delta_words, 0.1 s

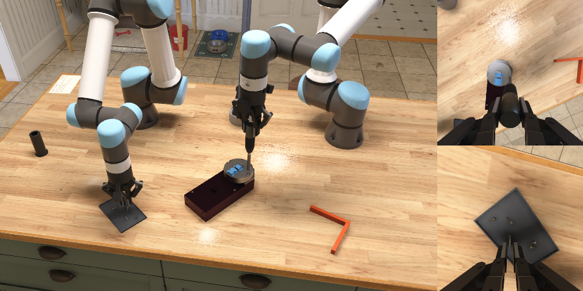R -309 977 913, 0 100 0, -100 0 -7, 9. L 92 750 996, 0 100 0, 78 0 -63, 30. Camera 1025, -1 64 77, 100 1 0

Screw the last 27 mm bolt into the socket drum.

R down 4 tipaway 0 open 1 L down 2 tipaway 0 close 30
